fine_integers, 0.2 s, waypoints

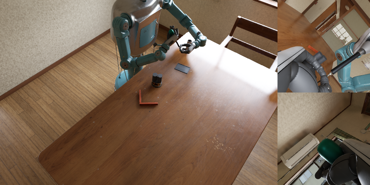R 352 10 1126, -58 68 45, 81 40 43, 0, tips 10 51 118, 20 35 117, 6 40 75. L 410 57 931, -81 -59 1, -58 80 15, 0, tips 18 -41 105, 19 -53 107, 7 -45 64. Base. Camera 1017 -1137 2031, -40 47 -79, 76 65 1
35151,1024,112620,-2119,-11695,-12232,0,1007,5141,11843,1980,3519,11717,635,4026,7534,40988,5658,93079,5942,-14563,3795,0,1787,-4083,10541,1903,-5344,10682,673,-4460,6432,0,0,0

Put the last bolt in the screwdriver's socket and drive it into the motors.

35146,977,112744,-2097,-11753,-12231,0,1866,7062,10798,2261,2297,10880,663,4036,7054,40978,5517,93386,5954,-14572,3789,34,1805,-4559,10265,2001,-4848,10390,668,-4455,6301,13,-7,0
